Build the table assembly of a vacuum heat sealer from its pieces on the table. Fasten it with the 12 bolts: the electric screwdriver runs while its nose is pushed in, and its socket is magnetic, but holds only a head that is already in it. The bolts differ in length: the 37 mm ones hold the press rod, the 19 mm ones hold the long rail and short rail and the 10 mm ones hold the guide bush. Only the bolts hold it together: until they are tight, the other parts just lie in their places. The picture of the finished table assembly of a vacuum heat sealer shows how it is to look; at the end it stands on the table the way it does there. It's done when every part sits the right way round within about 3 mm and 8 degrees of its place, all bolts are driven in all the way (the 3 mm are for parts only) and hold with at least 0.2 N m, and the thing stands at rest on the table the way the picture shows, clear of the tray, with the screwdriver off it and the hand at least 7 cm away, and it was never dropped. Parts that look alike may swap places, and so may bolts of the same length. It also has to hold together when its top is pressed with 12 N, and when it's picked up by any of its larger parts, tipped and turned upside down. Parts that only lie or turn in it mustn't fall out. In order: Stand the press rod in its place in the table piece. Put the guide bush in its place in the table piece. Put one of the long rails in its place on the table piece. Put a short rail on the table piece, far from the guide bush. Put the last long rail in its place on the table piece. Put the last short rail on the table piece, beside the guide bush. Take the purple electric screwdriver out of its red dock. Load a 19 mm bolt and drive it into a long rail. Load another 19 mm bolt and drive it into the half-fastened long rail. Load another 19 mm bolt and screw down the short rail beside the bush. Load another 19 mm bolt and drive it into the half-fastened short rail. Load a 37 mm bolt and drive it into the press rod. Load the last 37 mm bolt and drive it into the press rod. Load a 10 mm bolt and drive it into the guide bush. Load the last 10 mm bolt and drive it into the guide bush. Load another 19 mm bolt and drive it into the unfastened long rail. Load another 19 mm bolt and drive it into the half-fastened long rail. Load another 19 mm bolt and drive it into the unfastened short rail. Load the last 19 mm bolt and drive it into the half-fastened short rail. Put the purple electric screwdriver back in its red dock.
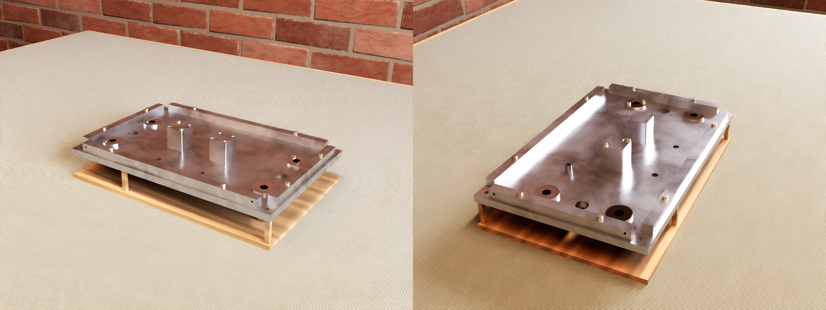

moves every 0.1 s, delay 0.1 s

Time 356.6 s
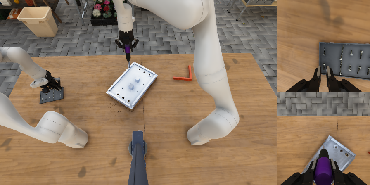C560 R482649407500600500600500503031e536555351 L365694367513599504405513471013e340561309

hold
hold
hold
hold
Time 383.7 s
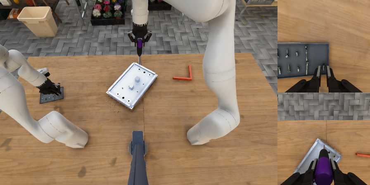C560 R500643412499600500600501503031e547549350 L368694357512599503595487527013e374543327

R500502500
R500502500
R500504500
R500505500
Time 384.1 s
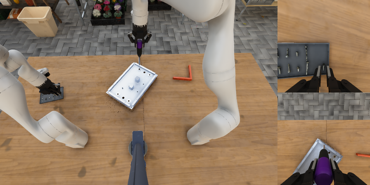C560 R500644412499600500600501503031e547550350 L368694357512599503595487527013e374543327

R500505500
R500502500
R500501500
R501501500
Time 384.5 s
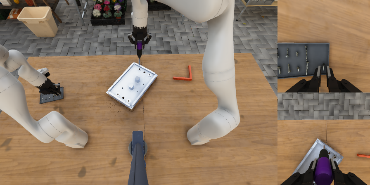C560 R500646412499600500600501503031e547550350 L368694357512599503595487527013e374543327

R501501500
R500501500
hold
hold
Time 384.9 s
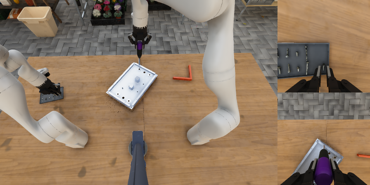C560 R500647412499600500600501503031e547550350 L368694357512599503595487527013e374543327

R500499500
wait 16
R500501500
R500503500
R500506500
R500507500
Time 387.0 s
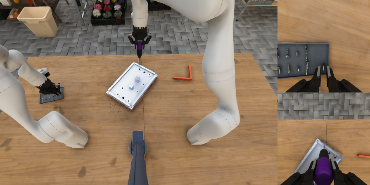C560 R500647412499600500600501503031e547550351 L368694357512599503595487527013e374543327

R500507500
hold
R500507500
hold
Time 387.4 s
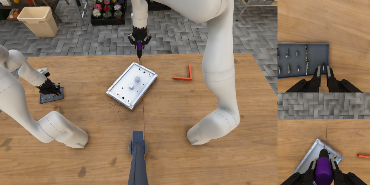C560 R500647412499600500600501503031e547550351 L368694357512599503595487527013e374543327

hold
hold
hold
hold
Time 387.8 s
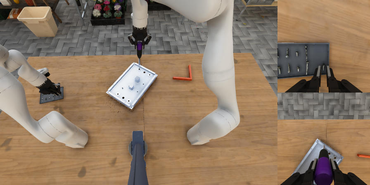C560 R500647412500600500600500503031e547550351 L368694357512599503595487527013e374543327

hold
R501506499
hold
R500506500
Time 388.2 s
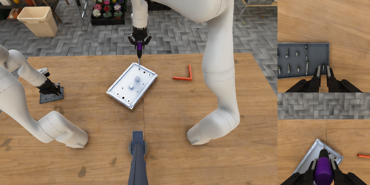C560 R500647412499600500600501503031e547550350 L368694357512599503595487527013e374543327

R500507500
hold
hold
R500507500
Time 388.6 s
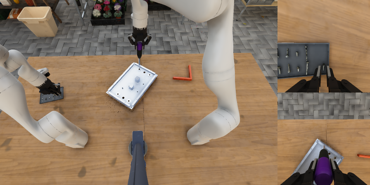C560 R500648412499600500600501503031e547550351 L368694357512599503595487527013e374543327

hold
hold
hold
hold
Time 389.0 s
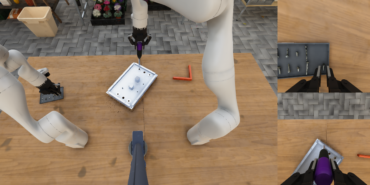C560 R500648412499600500600501503031e546550351 L368694357512599503595487527013e374543327

hold
hold
R501507500
hold
